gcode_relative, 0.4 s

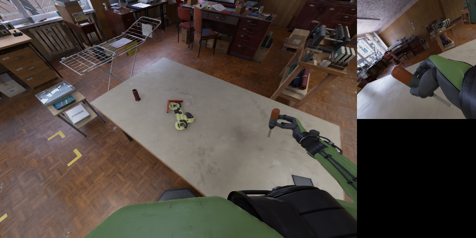R 469 -587 953, 71 56 -43, 62 -78 1, 28, tips 15 25 124, 23 68 125, 6 68 125, -10 44 55. Base. Head -5 54. Camera 123 -8 1504, 59 -5 -81, -9 -100 0

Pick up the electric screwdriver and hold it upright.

G91 G1 X-17.1 Y31.3 Z8.9 A9.8 B-8.5 C7.2 S13.8
